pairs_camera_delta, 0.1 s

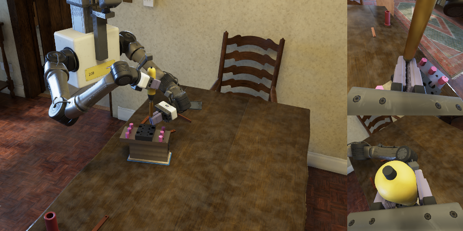R -85 -138 1482, 66 14 74, 64 41 -65, 35. L -92 20 1575, -75 49 -44, -65 -41 64, 5. Base. Camera 1046, 4 -86 -51

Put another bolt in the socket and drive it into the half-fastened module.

R: position x=+0 y=+0 z=-1 grip=-16 | L: position x=+0 y=-3 z=-2 rotation rx=-0.1 ry=+0.0 rz=+0.0 grip=-5
